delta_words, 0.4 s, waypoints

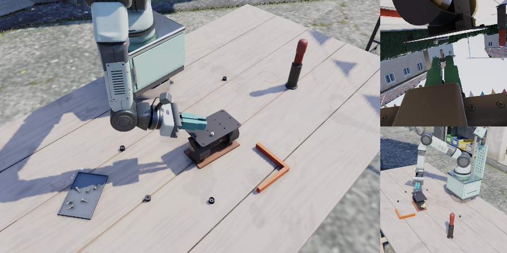R 28 665 675, 94 31 15, -16 0 99, 8. Camera 814, 0 71 71, 100 1 0

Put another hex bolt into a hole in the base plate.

R right 18 down 5 away 14 tipaway 1 cw 6 tipright 4 close 8
